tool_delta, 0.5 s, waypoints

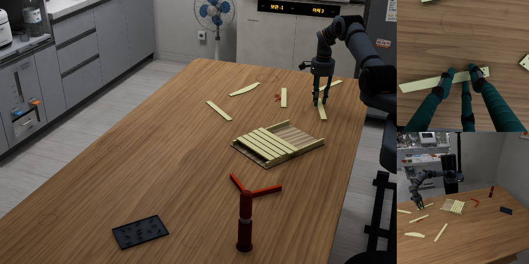R 528 923 1908, 0 100 0, -41 0 91, 36. Base. Camera 945, -1 49 87, 100 2 0

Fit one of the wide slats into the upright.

R500499474500500499495 B500500500
